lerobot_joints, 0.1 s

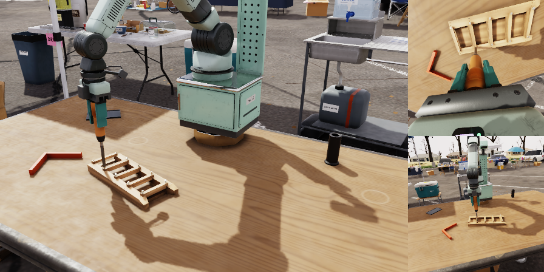R joints 12 37 -3 104 5 37 -3, 473 -151 194, 3 1 -100, 27 96 1, 34. Camera 1232 675 616, -78 -47 -40, -52 86 0
{"j1.pos": 12.1, "j2.pos": 37.4, "j3.pos": -3.4, "j4.pos": 104.3, "j5.pos": 4.6, "j6.pos": 36.8, "j7.pos": -2.9, "grip.pos": 36}

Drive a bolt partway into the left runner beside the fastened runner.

{"j1.pos": 11.8, "j2.pos": 37.5, "j3.pos": -3.7, "j4.pos": 104.3, "j5.pos": 4.3, "j6.pos": 36.7, "j7.pos": -2.6, "grip.pos": 0}
